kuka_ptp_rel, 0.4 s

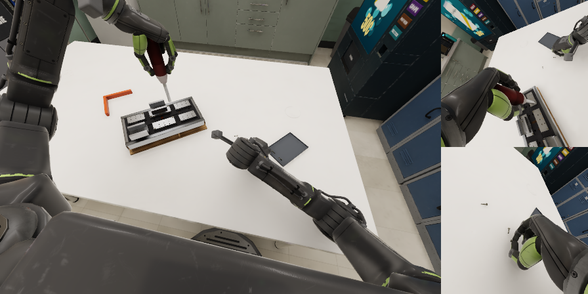R joints 36 10 -64 108 -4 -114 84, 430 -29 14, 4 -2 -100, 89 -45 5, 0, tips 18 41 105, 19 54 107, 7 45 63, -10 43 56, -22 42 51. L joints 70 51 -31 100 88 -99 -10, 476 260 304, 0 4 -100, -63 78 3, 27, tips 15 -22 124, 23 -63 125, 6 -64 126, -10 -43 57, -22 -42 51. Torso joints 360. Base. Head 12 56. Camera 93 17 557, 55 11 -83, 21 -98 0

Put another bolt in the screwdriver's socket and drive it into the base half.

R: PTP_REL {A1 -2.75, A2 -2.29, A3 4.58, A4 5.32, A5 -7.87, A6 -0.99, A7 -13.01}
L: PTP_REL {A1 1.23, A2 -1.18, A3 -0.18, A4 -0.05, A5 0.06, A6 -0.45, A7 1.45}
L: GRIP(11.9)
